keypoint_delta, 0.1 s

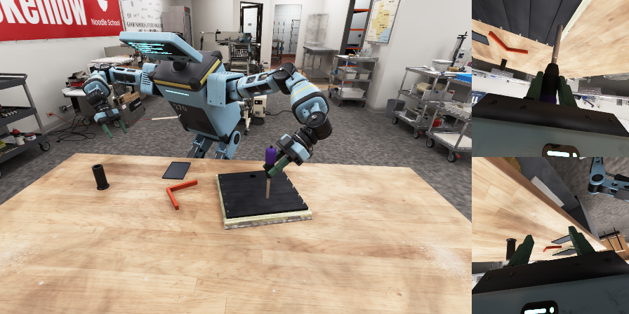R -600 480 1148, 51 79 -35, 56 0 83, 70. L 114 401 671, -73 64 -24, 32 1 -95, 29. Base. Camera 594, 0 47 88, 100 -1 0

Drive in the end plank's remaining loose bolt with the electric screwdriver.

R500500500500501500500501500 L545502521503500505516501447
